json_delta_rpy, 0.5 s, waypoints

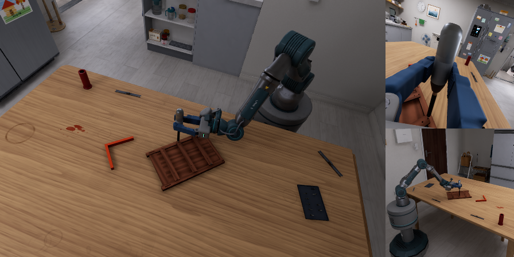R 544 -498 175, 15 -99 -1, -99 -15 0, 29. Base. Camera 1111 -303 887, -60 -13 -79, -32 94 9

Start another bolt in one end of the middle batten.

{"arm": {"position": {"x": -0.2, "y": 0.6, "z": -2.4}, "rotation": {"roll": 0.0, "pitch": -0.1, "yaw": 0.0}, "grip": 0.00}, "base": {"forward": 0.0, "left": 0.2, "turn_left": 0.0}}
